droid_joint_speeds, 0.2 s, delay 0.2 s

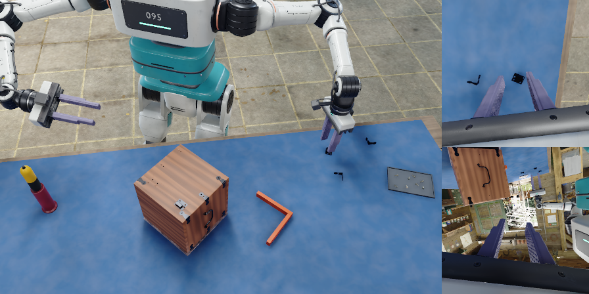R joints 69 64 -89 97 -9 61 -86, 411 -106 268, -12 99 -10, -94 -8 33, 42. L joints 103 133 -115 112 -105 79 -76, 130 590 63, 0 0 -100, -84 -54 0, 46. Torso joints 372. Base. Camera 1058 482 1091, -60 -18 -78, -29 96 1

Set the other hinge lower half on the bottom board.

[-0.01, -0.01, 0.00, -0.01, 0.00, 0.00, -0.01, 0.67, -0.02, -0.01, -0.21, -0.11, -0.04, -0.24, -0.96, 0.79, 0.003, 0.000, 0.000, 0.00]
